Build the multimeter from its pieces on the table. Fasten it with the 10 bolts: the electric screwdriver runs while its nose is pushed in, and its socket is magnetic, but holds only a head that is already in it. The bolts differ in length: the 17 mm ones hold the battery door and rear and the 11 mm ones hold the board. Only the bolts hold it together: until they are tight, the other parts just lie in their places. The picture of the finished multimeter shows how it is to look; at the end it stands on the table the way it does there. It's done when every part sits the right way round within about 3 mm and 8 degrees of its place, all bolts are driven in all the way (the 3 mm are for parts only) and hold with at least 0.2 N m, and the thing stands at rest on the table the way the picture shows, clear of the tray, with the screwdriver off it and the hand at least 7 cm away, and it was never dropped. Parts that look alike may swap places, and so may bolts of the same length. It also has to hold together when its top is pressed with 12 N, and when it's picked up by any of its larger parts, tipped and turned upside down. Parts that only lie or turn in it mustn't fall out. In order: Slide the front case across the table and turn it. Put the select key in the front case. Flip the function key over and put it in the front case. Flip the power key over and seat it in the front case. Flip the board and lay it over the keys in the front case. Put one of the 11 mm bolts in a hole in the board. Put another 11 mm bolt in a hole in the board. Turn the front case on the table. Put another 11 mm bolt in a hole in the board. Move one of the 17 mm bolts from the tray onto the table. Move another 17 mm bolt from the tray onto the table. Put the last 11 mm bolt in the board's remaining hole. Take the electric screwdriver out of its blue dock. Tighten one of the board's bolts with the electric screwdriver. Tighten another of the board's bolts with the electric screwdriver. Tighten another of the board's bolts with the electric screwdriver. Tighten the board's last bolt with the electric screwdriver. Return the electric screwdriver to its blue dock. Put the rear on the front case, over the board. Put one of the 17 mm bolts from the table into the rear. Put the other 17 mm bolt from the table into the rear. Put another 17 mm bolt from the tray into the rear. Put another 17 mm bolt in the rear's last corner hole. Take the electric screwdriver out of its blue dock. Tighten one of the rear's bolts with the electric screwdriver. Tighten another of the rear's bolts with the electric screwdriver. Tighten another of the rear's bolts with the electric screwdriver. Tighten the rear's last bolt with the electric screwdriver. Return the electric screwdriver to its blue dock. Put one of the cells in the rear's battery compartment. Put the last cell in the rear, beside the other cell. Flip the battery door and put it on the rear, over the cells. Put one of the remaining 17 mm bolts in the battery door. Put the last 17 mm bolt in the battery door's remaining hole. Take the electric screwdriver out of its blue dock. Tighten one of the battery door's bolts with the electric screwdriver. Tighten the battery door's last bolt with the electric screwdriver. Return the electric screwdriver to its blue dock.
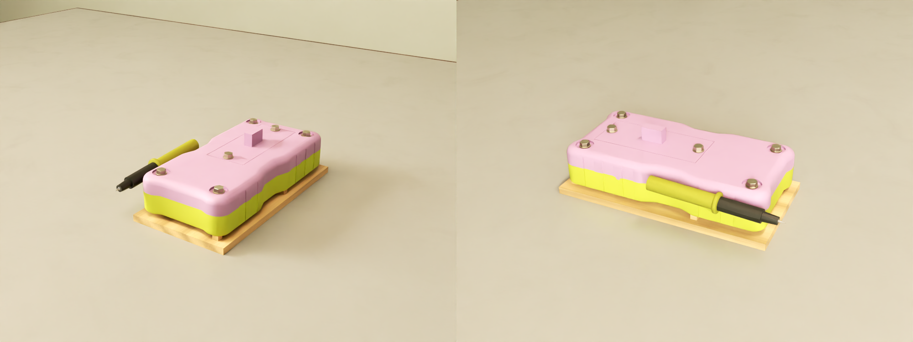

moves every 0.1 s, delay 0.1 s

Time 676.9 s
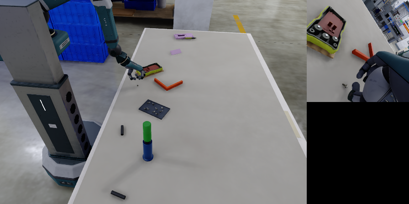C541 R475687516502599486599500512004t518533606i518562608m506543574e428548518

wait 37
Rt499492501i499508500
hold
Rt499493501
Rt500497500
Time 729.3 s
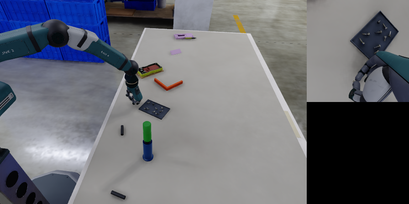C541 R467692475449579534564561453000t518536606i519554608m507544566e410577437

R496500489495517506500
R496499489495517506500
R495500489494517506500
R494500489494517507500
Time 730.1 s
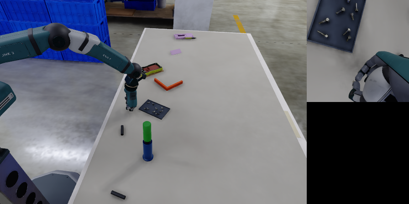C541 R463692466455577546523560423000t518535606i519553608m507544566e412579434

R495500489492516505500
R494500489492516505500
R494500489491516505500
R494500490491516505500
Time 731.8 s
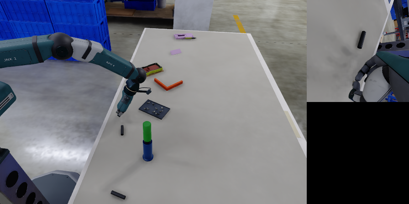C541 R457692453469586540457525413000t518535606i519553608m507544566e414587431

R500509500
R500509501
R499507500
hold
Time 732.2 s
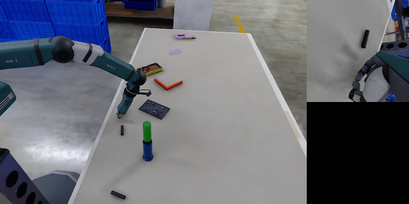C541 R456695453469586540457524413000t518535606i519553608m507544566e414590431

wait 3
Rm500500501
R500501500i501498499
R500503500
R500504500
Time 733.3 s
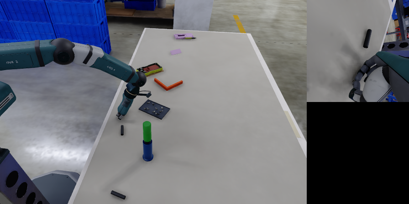C541 R456697453469586540457525413000t518536606i520552607m507544568e414592431

R500500500t500501500m500500501
hold
hold
Rt500501500
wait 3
Rt500499500i499503501m500500502
Rt500496501i499508501m500500505
Rt500495501i499509501m500500502
Ri499508501m499500502
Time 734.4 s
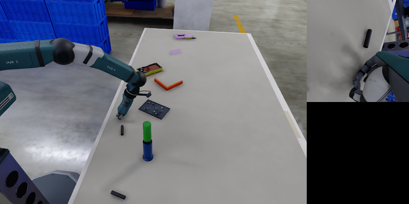C541 R457697453469586540457525413000t518537606i519553607m507543570e414592431

Ri499506501m499500502
Ri499505501m500500502
Ri499504501
Rt500498500i499506501
hold
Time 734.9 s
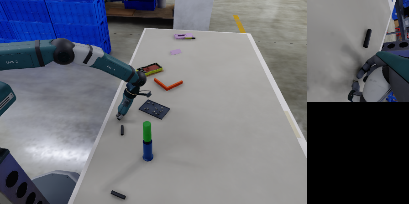C541 R457697453469586540457524413005t518533607i518562607m506543574e414592431

R500494498i499505501
R500480498502499500500
R501476497505495498500i500499501
R502485497509490497500i501497500
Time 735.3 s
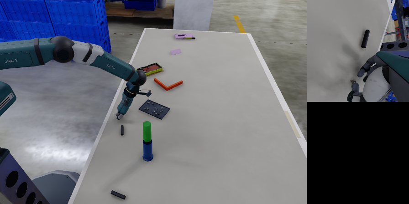C541 R456693453469586540457525413009t518531607i517567608m506543574e414588431

R502497497511487496500i501496500
R503501497511486496500
R502501497511485495500
R502500497510485495500
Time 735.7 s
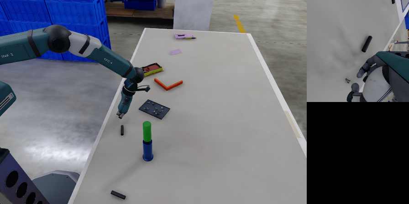C541 R457690452466582546471537412008t518531607i518564608m506543574e414579429

R502500497510485495500
R503501497509485494500
R503501498509484494500
R502500498508484494500
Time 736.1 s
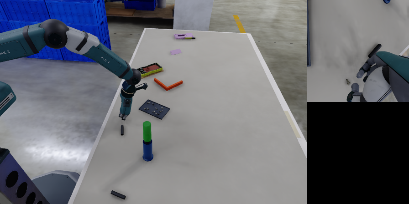C541 R458690451461578550494551414007t518531607i518563608m506543574e414573427

R502500498508484494500
R502500497507484493500
R502501498507484493500
R503500498506484493500
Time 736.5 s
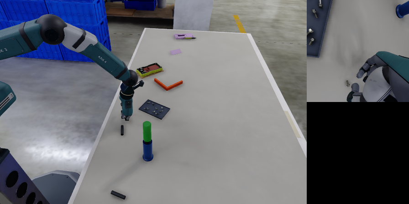C541 R459690450457576549518560422007t518531607i518563608m506543574e413568425

R502500498505483493500
R502500498505483493500
R502500498504483493500
R502500498504483493500
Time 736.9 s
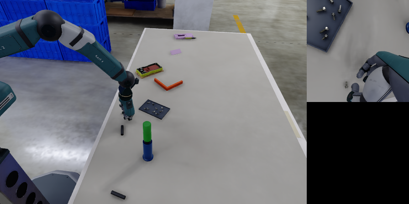C541 R460690448453577543545563437007t518531607i518563608m506543574e413565424

R502500498503483493500
R502500498503483492500
R502500499502483492500
R502500499502483492500
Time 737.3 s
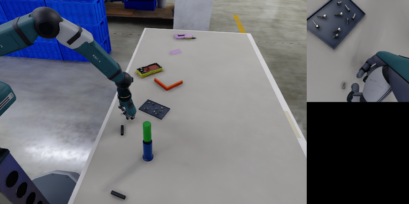C541 R461690447451580535565560454007t518531607i518563608m506543574e412562423

R502500499501484492500
R501499498501484492500
R501499498500483492500
R501500499500483492500
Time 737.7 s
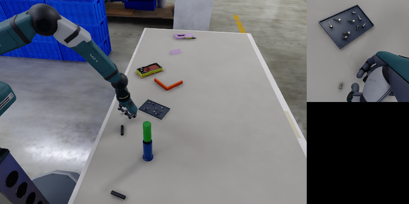C541 R461691446453585525580553472007t518531607i518563608m506543574e411560423

R501500499499483492500
R501500499499483491500
R501500499499483491500
R500500499498484491500
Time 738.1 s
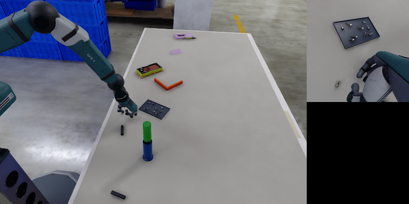C541 R462691445459590513590542494007t518531607i518563608m506543574e411558423

R500500499498484491500
R500500499497484491500
R500500499497484491500
R501500499496484491500
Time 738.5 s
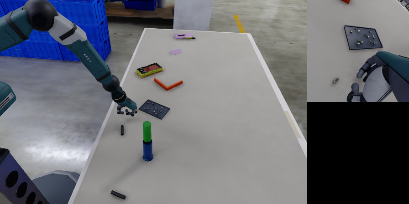C541 R463691444468595503594532512007t518531607i518563608m506543574e410556423

R500500499496484491500
R500500499496484491500
R499501499496486491500
R500501499496488492500
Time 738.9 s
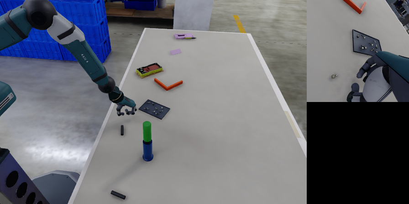C541 R463691444481598491592521533007t518531607i518563608m506543574e409555423

R500500499497492495500
R500500500499496498500
R500500500
R500500500500500500500
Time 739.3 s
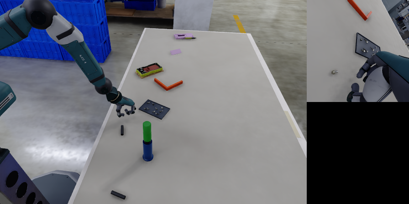C541 R464691443492598484588514545007t518531607i518563608m506543574e409555423

hold
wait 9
R499500501499497497500
R497500503498493494500
R496500504497489490500
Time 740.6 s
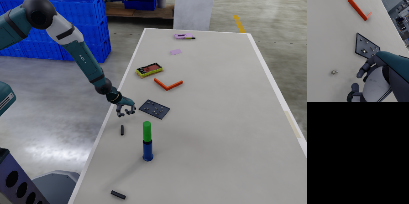C541 R464691443493598484588514546007t518531607i518563608m506543574e409555424

R496501505496487488500
R495501505496487488500
R494501505496487488500
R495501505495487487500
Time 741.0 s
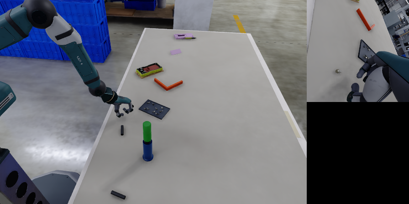C541 R463691445512597479579503561007t518531607i518563608m506543574e409555425

R495502505495488487500
R495502505495488487500
R495501505495488486500
R495502505494489486500
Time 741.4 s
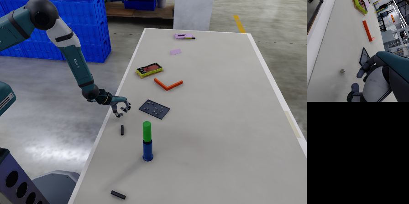C541 R462691447534591476567494574007t518531607i518563608m506543574e409557428

R496502505494489486500
R496502505494490486500
R495502504494490485500
R495502504493490485500
